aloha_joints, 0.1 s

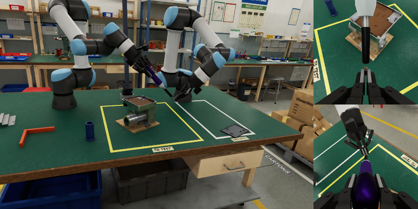R joints 25 -5 122 156 62 -10, 427 27 306, 30 66 -69, 75 -61 -25, 34. L joints -3 7 111 97 55 56, 494 171 183, -26 -58 -77, -91 42 -1, 3. Camera 1445 -292 544, -88 32 -36, 32 95 7
[-0.051, 0.119, 1.932, 1.687, 0.968, 0.970, 0.03, 0.444, -0.088, 2.134, 2.728, 1.085, -0.166, 0.39]

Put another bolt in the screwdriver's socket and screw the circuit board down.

[-0.051, 0.119, 1.932, 1.686, 0.968, 0.970, 0.00, 0.451, -0.068, 2.131, 2.754, 1.088, -0.157, 0.28]
